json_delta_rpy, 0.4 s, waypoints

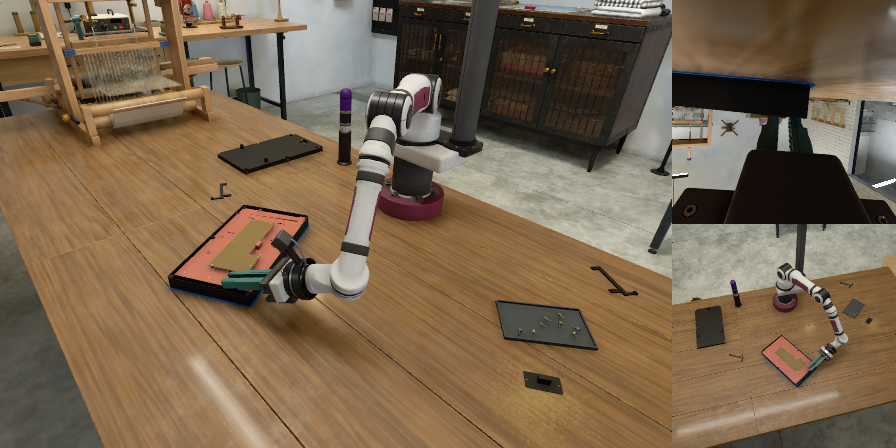R 531 21 37, 41 -85 -32, 90 43 -1, 10. Camera 803 615 538, -57 -64 -52, -75 66 1

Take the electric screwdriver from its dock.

{"arm": {"position": {"x": -1.2, "y": 2.4, "z": 2.0}, "rotation": {"roll": 0.0, "pitch": 0.0, "yaw": 0.1}}}
